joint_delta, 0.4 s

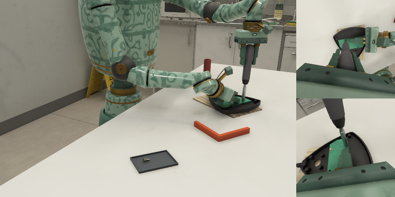R joints 23 4 -24 73 73 -52 133, 535 5 36, 44 75 -49, 86 -51 0, 0. L joints 71 1 -56 61 98 -130 40, 558 34 189, -1 0 -100, -80 -60 1, 34. Torso joints 351. Base. Camera 777 -1150 455, -46 82 -34, 87 49 0

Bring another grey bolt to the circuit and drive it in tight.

R502499499493497499501500 L494499500496487512489490
